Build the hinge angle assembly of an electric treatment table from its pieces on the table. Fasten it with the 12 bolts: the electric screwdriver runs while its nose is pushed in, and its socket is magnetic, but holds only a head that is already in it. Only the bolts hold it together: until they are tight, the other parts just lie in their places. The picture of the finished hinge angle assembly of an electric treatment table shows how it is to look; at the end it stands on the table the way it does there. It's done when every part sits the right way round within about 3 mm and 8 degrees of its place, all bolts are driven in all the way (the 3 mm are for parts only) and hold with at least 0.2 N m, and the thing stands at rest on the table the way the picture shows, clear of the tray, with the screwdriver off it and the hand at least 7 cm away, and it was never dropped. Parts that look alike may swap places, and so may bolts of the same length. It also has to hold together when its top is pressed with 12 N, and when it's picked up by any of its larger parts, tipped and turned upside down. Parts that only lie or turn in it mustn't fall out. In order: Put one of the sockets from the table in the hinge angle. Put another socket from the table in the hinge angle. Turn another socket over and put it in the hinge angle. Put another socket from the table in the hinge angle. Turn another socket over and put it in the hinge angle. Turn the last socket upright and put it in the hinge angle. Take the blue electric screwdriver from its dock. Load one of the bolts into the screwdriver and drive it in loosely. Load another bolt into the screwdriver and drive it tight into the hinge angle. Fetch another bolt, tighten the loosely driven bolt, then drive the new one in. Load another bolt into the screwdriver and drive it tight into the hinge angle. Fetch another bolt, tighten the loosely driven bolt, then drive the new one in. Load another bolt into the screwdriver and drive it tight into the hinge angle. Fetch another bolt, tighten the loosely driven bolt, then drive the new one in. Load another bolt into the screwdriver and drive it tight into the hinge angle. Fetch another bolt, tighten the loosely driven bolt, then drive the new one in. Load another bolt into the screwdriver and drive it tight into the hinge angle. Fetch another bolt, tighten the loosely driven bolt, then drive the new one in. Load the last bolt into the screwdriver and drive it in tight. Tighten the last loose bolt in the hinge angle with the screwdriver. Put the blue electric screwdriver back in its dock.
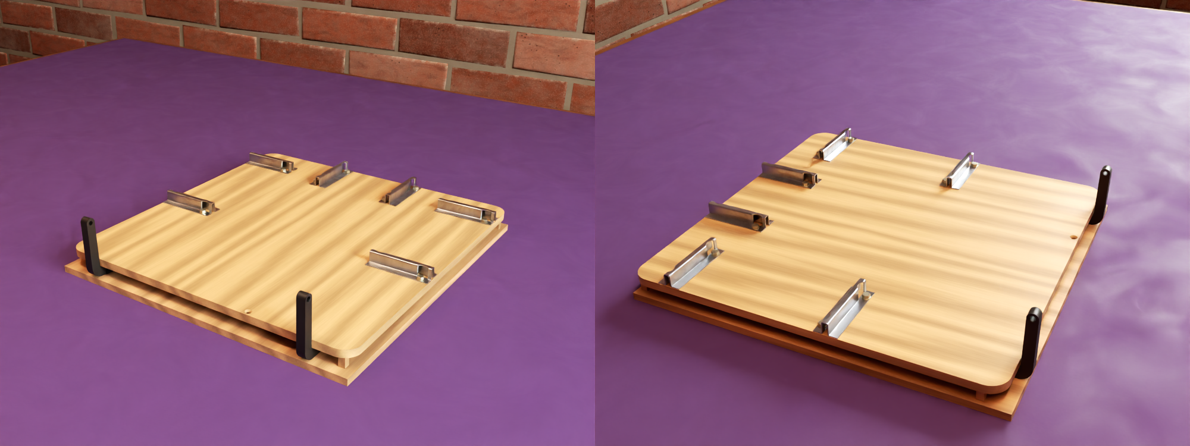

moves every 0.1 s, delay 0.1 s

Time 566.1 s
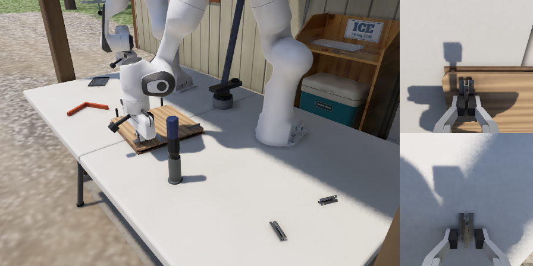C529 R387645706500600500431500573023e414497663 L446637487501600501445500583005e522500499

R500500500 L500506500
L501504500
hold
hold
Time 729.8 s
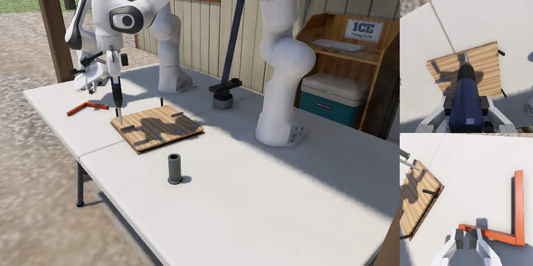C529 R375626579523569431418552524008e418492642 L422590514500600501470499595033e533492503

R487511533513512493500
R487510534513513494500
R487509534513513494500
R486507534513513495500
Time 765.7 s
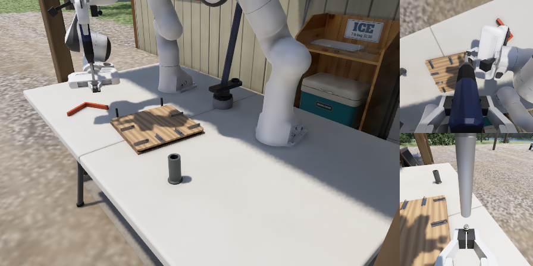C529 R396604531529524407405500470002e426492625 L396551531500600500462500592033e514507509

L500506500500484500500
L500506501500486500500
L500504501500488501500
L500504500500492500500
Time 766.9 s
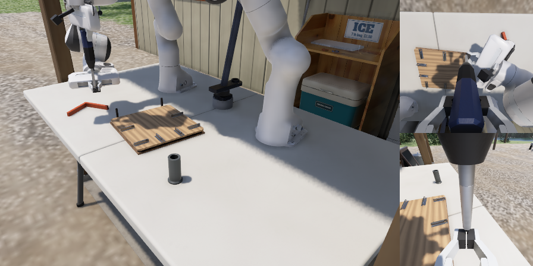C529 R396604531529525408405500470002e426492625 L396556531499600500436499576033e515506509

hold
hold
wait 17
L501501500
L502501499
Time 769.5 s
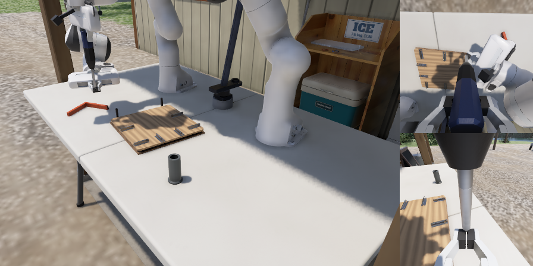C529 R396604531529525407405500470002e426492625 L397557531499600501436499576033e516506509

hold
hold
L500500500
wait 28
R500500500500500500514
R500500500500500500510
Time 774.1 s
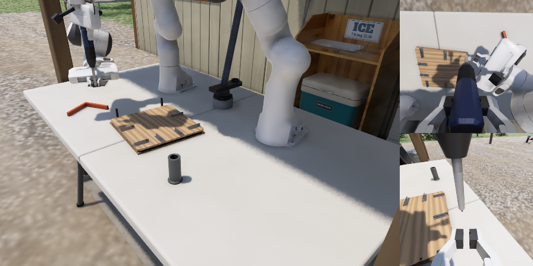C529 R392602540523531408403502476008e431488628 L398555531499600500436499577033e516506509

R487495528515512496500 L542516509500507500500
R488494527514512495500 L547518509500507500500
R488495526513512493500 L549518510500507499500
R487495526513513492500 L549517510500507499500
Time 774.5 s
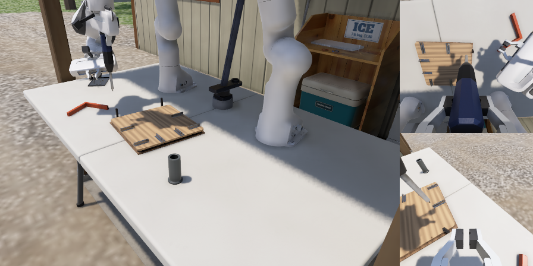C529 R387600552511547413401513495008e443484633 L415562535499600501443499582033e530494509

R488496527512514492500 L549518510500507499500
R488496527512514493500 L549518510499507500500
R488497527511514493500 L548519510499508499500
R488496526510514492500 L548518511500508499500
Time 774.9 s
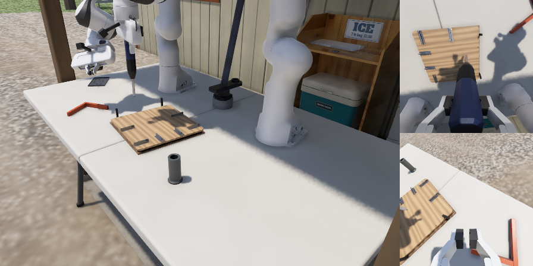C529 R382598564501561421404524517008e452482637 L436570539499600501453499588033e547486511

R488497527510515492500 L547518510500507499500
R488497527510515493500 L548518510500507500500
R489498527510515493500 L547519510499507499500
R489498527510515493500 L546518510499507499500
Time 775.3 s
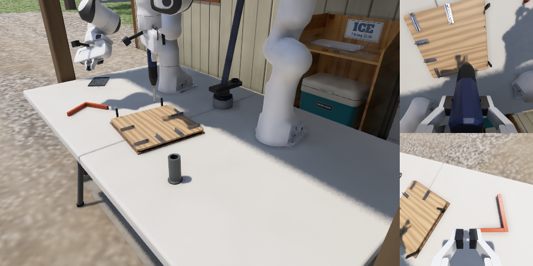C529 R377597575493571430414531541008e459481639 L456578543499600501463498593033e562482514

R489498527510515493500 L537518508500506499500
R489498527510516493500 L527519506500504499500
R489499528509516493500 L515518503500502499500
R489499527509516493500 L506513502
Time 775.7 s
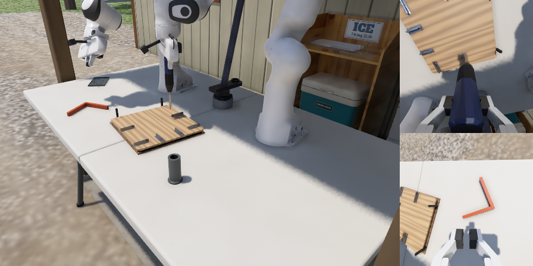C529 R373596587487581443429532563008e463481641 L470587546500600501469499595033e572481516

R488500528508516493500 L501507500
R489500527508516493500e505501495 L500502500
R489500528508516493500
R490500528507516494500
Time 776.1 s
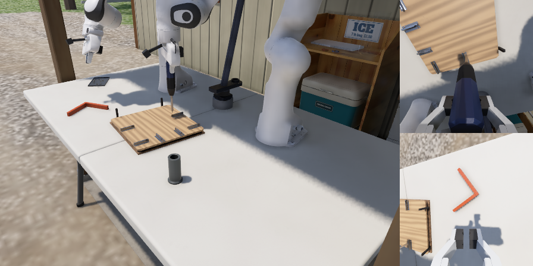C529 R368596599484589457450531581008e466481640 L471590546500600501470499595033e571481516

R490501528507517494500
R490501527507517494500
R490501527506517494500
R490502528506518494500
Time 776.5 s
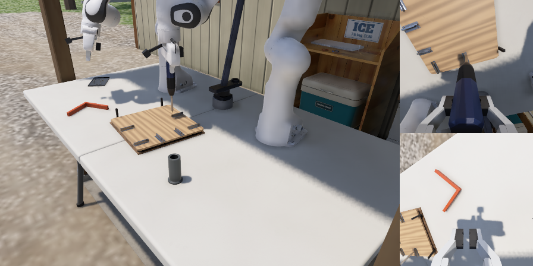C529 R364596610484594470474526593008e466481638 L471590546500600501470499595033e571481516

R490502527506518495500
R490502527505517495500
R490503527505517495500
R491505527505518495500
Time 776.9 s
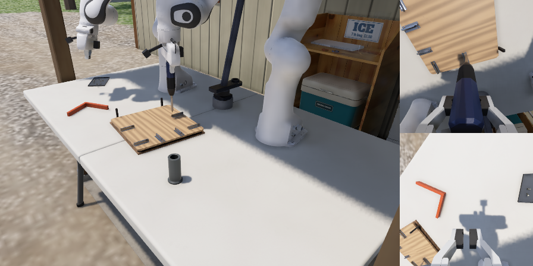C529 R360597622486597481501520598008e464481637 L471590546500600501470499595033e571481516

R491507527505518495500
R491509527504518495500
R491512527503518495500
R491514527503519495500
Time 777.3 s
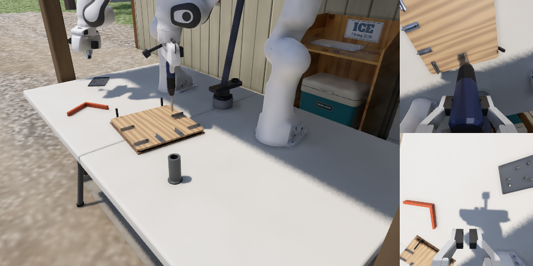C529 R357600633490599490529512595008e457481637 L471590546500600501470499595033e571481516

R491518528503519495500
R492521528502518496500
R492526528502518497500
R492529527502519497500
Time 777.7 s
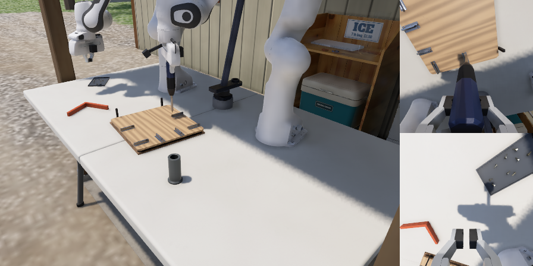C529 R353608645495600496554506584008e446482642 L471590546500600501470499595033e571481516

R492533528501519498500
R492536528501519499500
R492539527501519499500
R491539525501518499500e464521529
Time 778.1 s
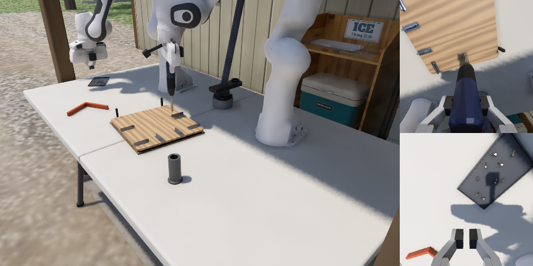C529 R350622656498600499576502565008e431486654 L471590546500600501470499595033e571481516

R492534523500516499500
R494529519500513499500
R496521511500508500500
R499516505
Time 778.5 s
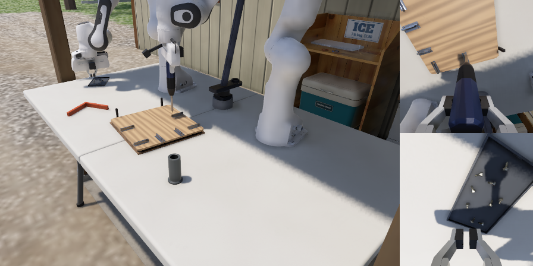C529 R347636665501600500588500548008e418495664 L471590546500600501470499595033e571481516

R499508502
R500503501501500500500
hold
hold
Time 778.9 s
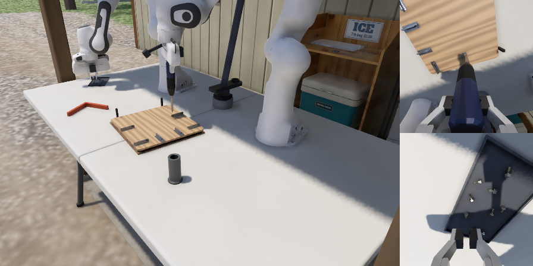C529 R347639666500600500589500546008e415497665 L471590546500600501470499595033e571481516

hold
hold
hold
hold
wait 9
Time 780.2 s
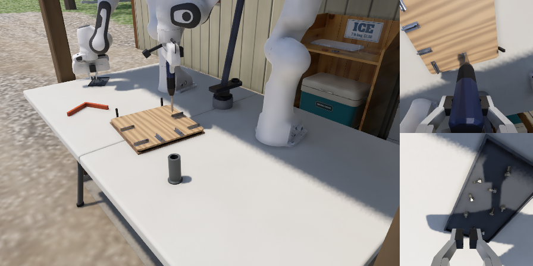C529 R347639666500600500589500546008e415497665 L471590546500600501470499595033e571481516

hold
hold
hold
hold
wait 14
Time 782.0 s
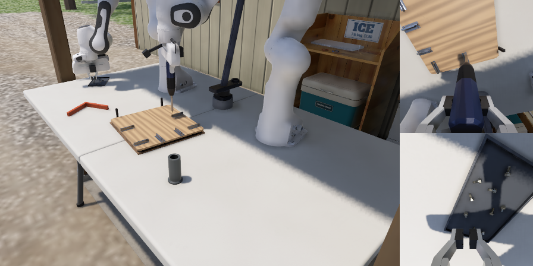C529 R347639666500600500589500546008e415497665 L471590546500600501470499595033e571481516

hold
hold
hold
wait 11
R500503500 L500502500
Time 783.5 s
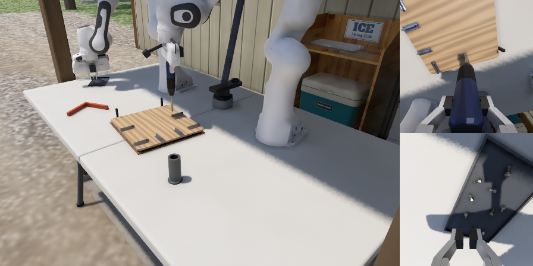C529 R347639666500600500589500546008e415497665 L471590546500600501470499595033e571481516

R499507500 L500506499
R499511500500501500500 L500509499
R499512500 L499507499
R500511499 L500505500
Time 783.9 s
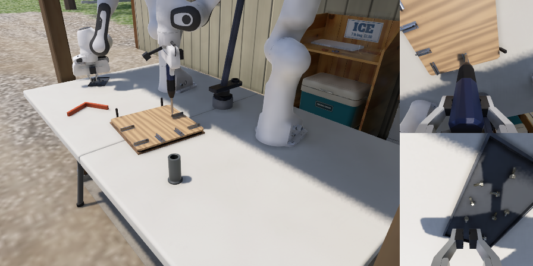C529 R347642666500600500589500545008e413499665 L471593546500600501470499595033e569481516

R500508500 L500503500
R499504500 L501502500
R500503500 L500502500
L500502500
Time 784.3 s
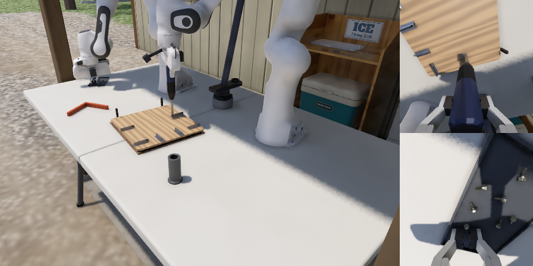C529 R347645666500600500589500545008e410501665 L471595546500600501470499595033e568482516

L500501500
hold
L500500500
hold
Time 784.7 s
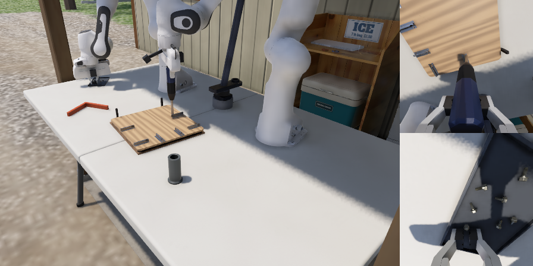C529 R347645666500600500589500545008e409501665 L471595546500600501470499595033e567482516

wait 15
R500500500500500500492
L501501500
L501503500
L502504500
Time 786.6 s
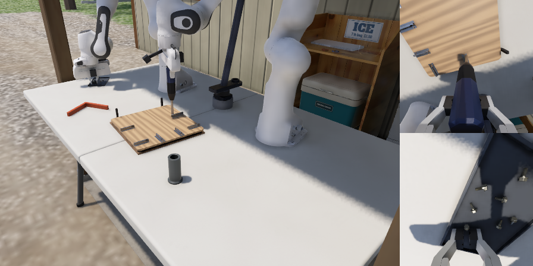C529 R347645666500600500589500545005e409501665 L471595546500600501470499595033e567482516

L501505500
hold
hold
R500497500
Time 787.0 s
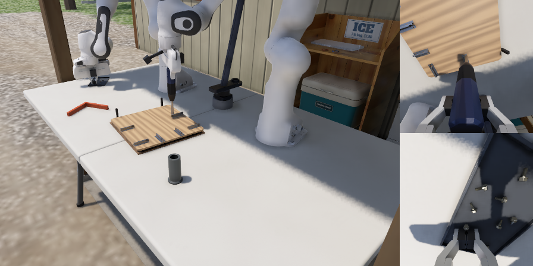C529 R347645666500600500589500545002e409501665 L471596546499600501470499595033e567482516

R500493500
R499488500
R500485500
R500485500
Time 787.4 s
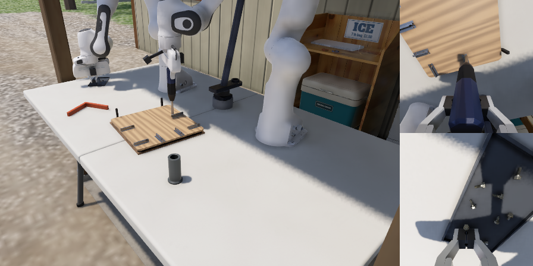C529 R347642666500600500589500545002e411500665 L471596546499600501470499595033e567482516

R500488500
R501494499
L500502500
L500501500
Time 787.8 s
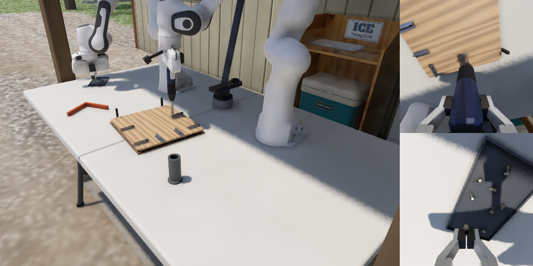C529 R347638666500600500589500545002e415497664 L471596546499600501470499595033e567482516

L500499500
hold
hold
hold
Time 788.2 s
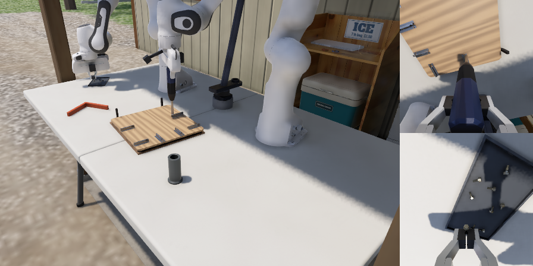C529 R347638666500600500589500545002e415497664 L471596546499600501470499595033e567482516

hold
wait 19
R500498500 L500500500500499500500
R500492499500499500500 L499500500500495500500
R501484495500496500500 L499496500500493500500
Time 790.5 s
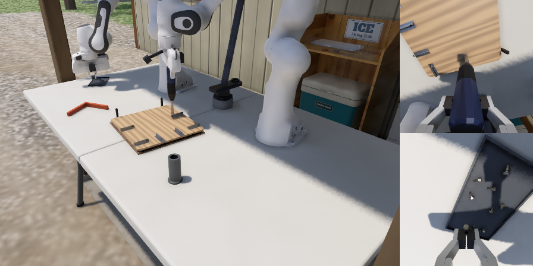C529 R347637666500600500589500545002e415496664 L471596546499600501469499595033e567482516

R504476487499491500500 L499485500500493500500
R506471479499486501500 L497472500500495500500
R508466475500483501500 L489466498
R509465473500481500500 L479468495500500500500
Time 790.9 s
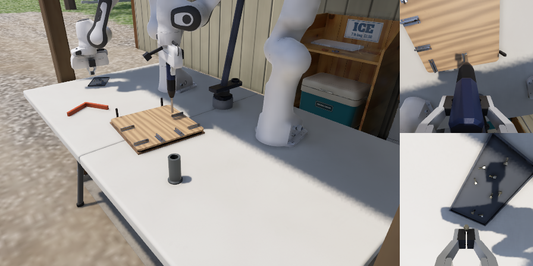C529 R348628661499600499583501556002e423491660 L470590546499600501461499592033e571481516

R509464472500481500500 L467472492500502500500
R509467472499481501500 L459475492
R509470473499481502500 L456476491500502500500
R509474473498481502500 L456476491
